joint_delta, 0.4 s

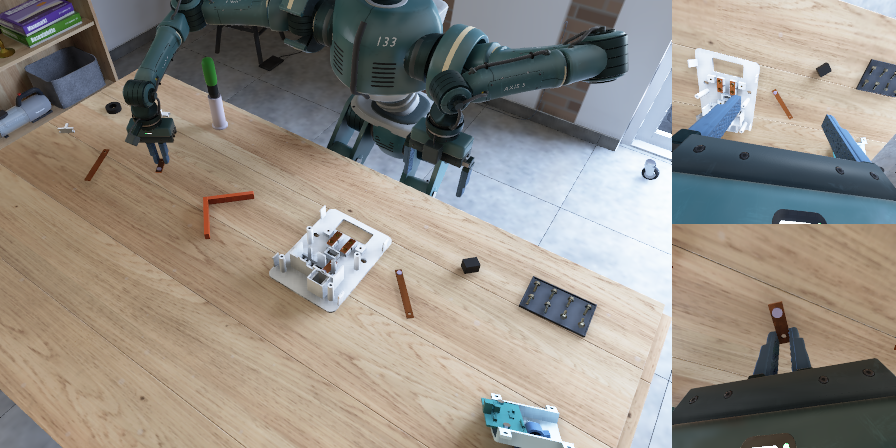R joints 85 66 -99 88 -91 78 -13, 469 -414 56, -1 1 -100, 56 -83 -1, 15. L joints -10 118 25 125 120 -84 42, 329 311 266, 0 0 -100, 0 100 0, 110. Torso joints 331. Base. Camera 1105 602 1027, -55 -38 -75, -57 82 0

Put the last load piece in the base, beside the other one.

R500499500499500500499485 L498501501499501501500500 B499557500
